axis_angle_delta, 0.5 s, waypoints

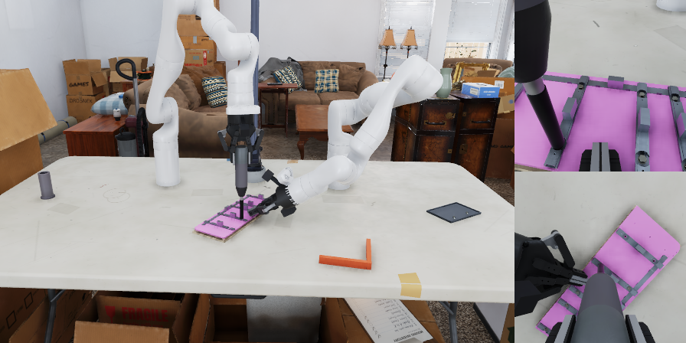R 411 -11 222, -1 0 -100, 20 -98 0, 38. L 387 30 38, -26 -81 -53, -95 30 0, 0. Camera 1581 91 585, -94 -4 -33, -5 100 0

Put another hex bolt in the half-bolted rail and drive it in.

right position: 0.0 0.0 -0.3; rotation: -0.05 -0.97 -0.25 0.1; gripper: 2.8
left position: 0.0 0.0 -0.4; rotation: 0.96 -0.01 0.26 0.4
